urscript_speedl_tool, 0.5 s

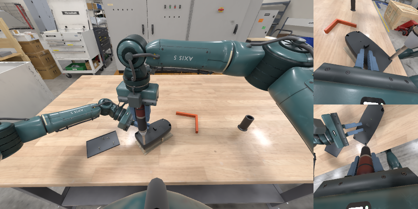R -53 278 280, 0 100 1, 99 0 -17, 34. L -49 427 362, 88 45 -15, -18 1 -98, 12. Base. Head 0 39. Camera 1277, 0 63 78, 100 0 0

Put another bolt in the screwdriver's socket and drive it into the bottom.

speedl(in_tool([-0.004, -0.003, 0.001, 0.00, 0.00, 0.00]), a=5) # right
rq_move(255) # right
speedl(in_tool([0.000, 0.000, 0.000, 0.00, 0.00, 0.00]), a=5) # left
rq_move(228) # left
set_base([0.000, 0.000, 0.000])
set_head([0.00, 0.00])
